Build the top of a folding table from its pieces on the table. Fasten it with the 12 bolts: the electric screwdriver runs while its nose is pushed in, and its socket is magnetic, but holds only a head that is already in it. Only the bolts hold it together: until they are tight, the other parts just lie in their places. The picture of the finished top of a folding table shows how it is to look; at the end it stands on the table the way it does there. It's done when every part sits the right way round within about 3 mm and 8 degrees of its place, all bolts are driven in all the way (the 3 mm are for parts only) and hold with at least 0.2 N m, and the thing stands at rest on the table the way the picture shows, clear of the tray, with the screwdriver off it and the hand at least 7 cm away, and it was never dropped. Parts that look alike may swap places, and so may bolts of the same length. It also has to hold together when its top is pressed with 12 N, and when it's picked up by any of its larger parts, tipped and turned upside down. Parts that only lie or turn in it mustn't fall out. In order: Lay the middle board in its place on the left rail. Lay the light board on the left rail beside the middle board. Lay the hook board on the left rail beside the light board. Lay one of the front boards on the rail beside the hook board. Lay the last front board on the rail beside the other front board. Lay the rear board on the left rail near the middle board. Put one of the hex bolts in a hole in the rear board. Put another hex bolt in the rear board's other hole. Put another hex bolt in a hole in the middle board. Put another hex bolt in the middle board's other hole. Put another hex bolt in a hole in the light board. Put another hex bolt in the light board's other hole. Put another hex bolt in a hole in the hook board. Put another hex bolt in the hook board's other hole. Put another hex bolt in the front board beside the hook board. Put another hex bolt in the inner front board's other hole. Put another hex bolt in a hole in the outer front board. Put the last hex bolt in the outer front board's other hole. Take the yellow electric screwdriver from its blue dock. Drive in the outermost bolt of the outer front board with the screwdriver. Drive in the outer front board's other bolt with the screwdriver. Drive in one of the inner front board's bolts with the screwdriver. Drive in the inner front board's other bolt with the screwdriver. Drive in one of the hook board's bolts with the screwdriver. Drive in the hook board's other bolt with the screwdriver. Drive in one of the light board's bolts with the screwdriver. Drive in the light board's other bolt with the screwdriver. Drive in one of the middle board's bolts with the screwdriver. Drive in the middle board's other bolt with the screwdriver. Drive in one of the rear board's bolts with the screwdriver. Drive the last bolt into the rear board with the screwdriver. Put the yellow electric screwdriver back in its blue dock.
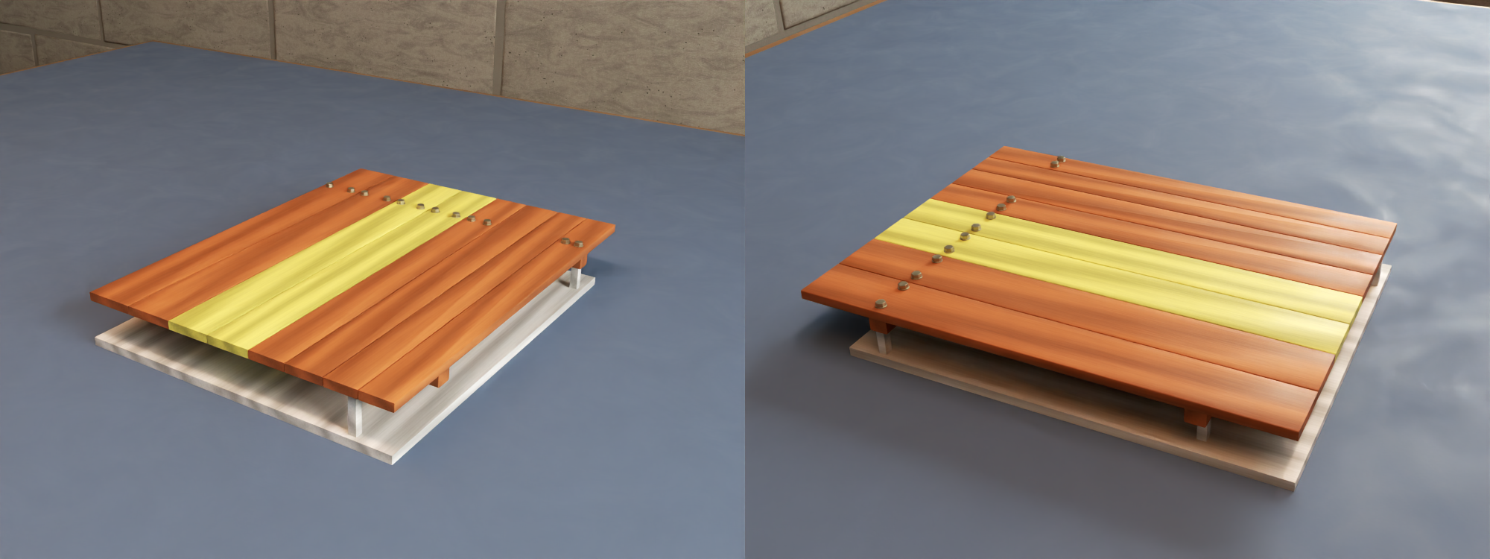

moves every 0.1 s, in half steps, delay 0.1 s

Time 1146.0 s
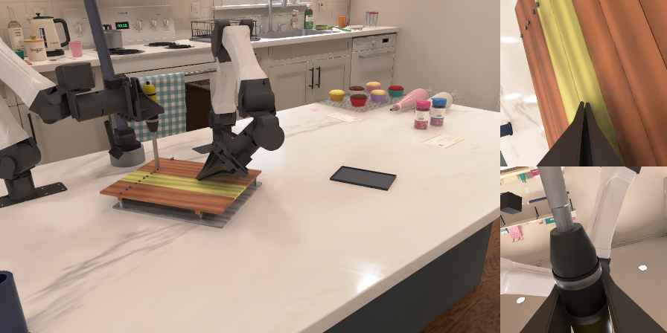C522 R446567505575499566434501575031 L467602481425561476551577537002

R493500501
R493498498500500500500
R496498495
R502500496
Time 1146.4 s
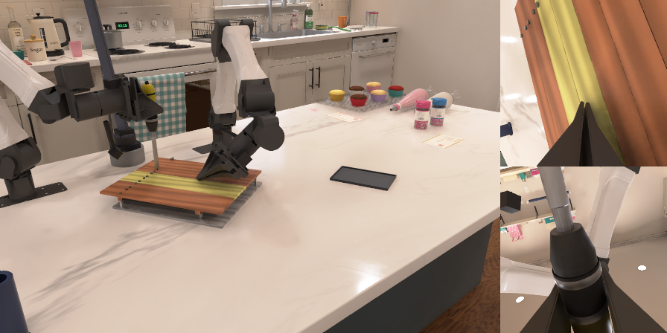C522 R445567505575499566434501575031 L467602481425561476551577537002

hold
R501500502
R500500503
hold
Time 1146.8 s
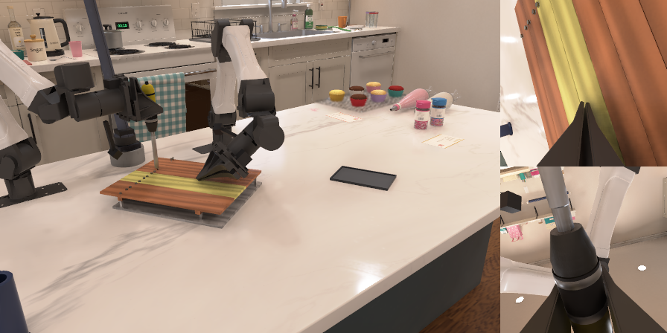C522 R445567505575499566434501575031 L467602481425561476551577537002

hold
hold
hold
hold
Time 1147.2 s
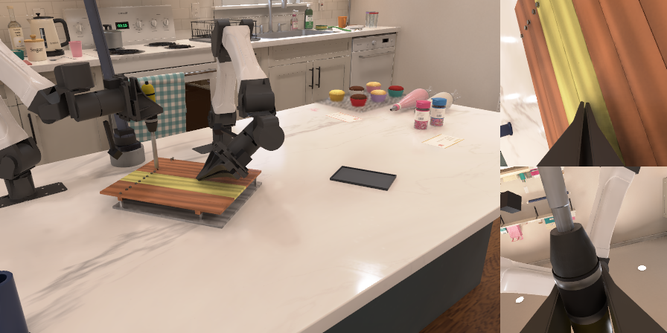C522 R445567505575499566434501575031 L467602481425561476551577537002

hold
hold
hold
hold
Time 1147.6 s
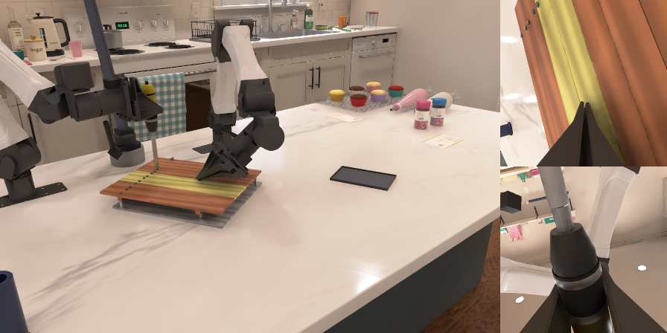C522 R445567505575499566434501575031 L467602481425561476551577537002

R503502503
R505504503
R504504505
R498502504
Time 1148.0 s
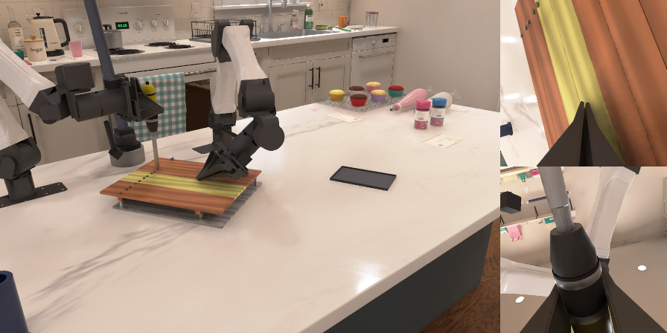C522 R446567505575499566434501575031 L467602481425561476551577537002

R497502503
R496502498500500503500
R499502496
R506504498
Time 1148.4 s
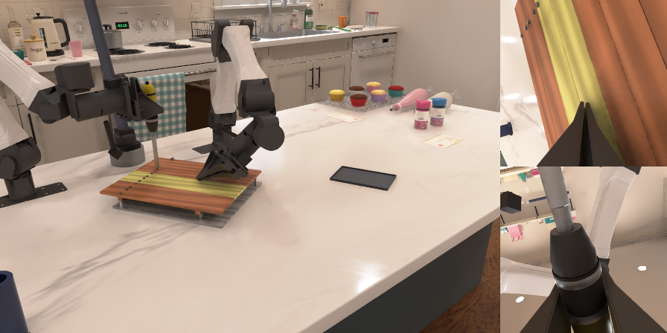C522 R446567505576499566434502576031 L467602481425561476551577537002

R507504499
R507504502501500502500
R503504503
R498502504
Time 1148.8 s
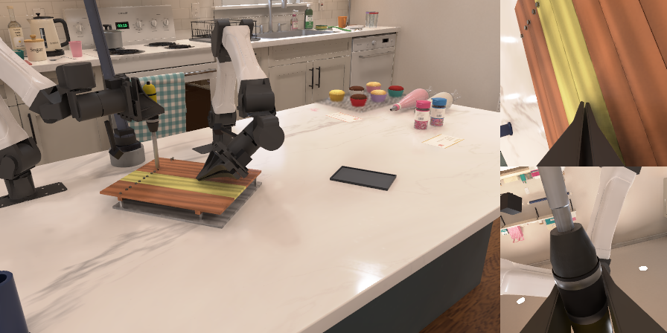C522 R446567505575499566434500575031 L467602481425561476551577537002

R497504503
R499506498
R500506497
hold
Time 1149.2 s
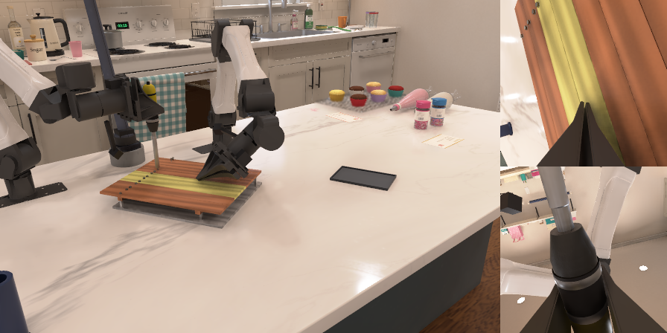C522 R446567505575499566434501575031 L467602481425561476551577537002

R500508500500500503500
hold
hold
hold
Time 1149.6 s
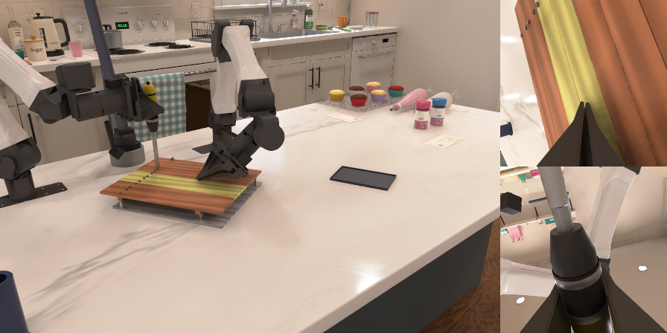C522 R446567505575499566434501575031 L467602481425561476551577537002

hold
hold
hold
hold
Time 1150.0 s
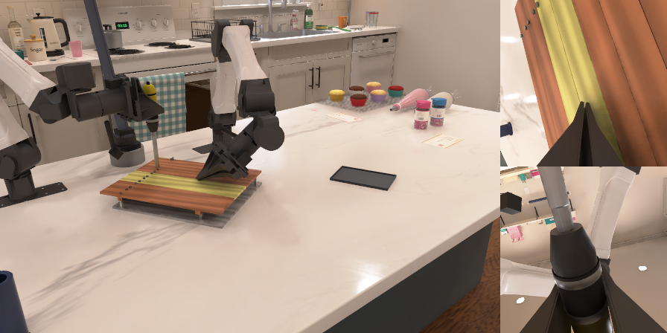C522 R446567505575499566434501575031 L467602481425561476551577537002

hold
hold
hold
R500512500501500504500
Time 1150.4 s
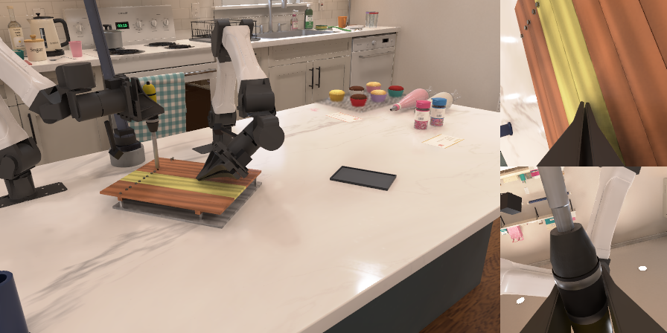C522 R446567505575499566434501575031 L467602481425561476551577537002

R497516500502500506500
R496524498502500509500
R491536502505498515500
R488550505505498522500
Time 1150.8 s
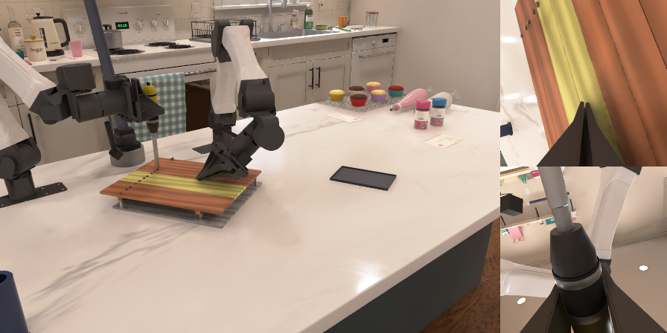C522 R446568505575499566434500575031 L467602481425561476551577537002

R484564506507498526500
R481572506508500530500
R478578508510498533500
R477580507
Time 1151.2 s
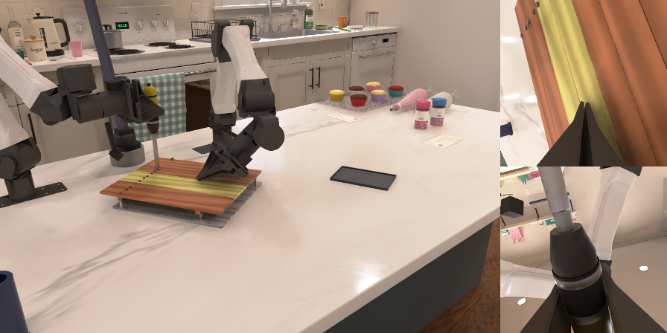C522 R446569505575500566434499575031 L467602481425561476551577537002

R477580510509498535500
R477580507
hold
hold
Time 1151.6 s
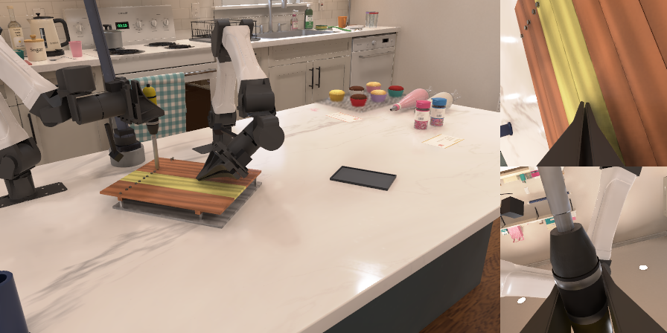C522 R446569505575499566434500575031 L467602481425561476551577537002

hold
R478582508
hold
hold
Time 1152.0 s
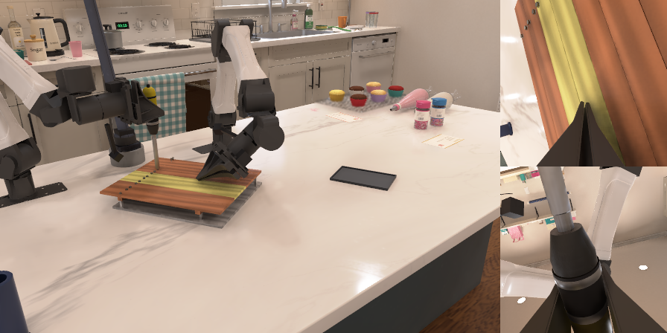C522 R446569505575499566434500575031 L467602481425561476551577537002

hold
hold
hold
hold
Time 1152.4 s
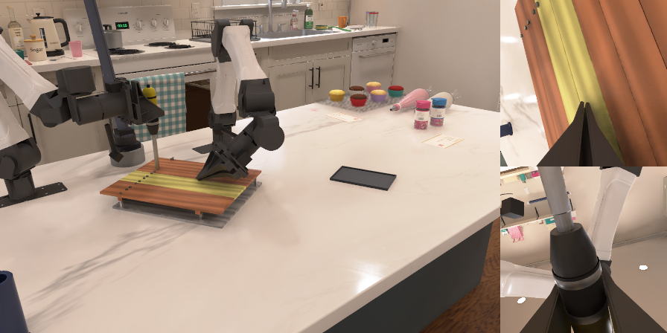C522 R446569505575499566434500575031 L467602481425561476551577537002

hold
R478582508
hold
hold
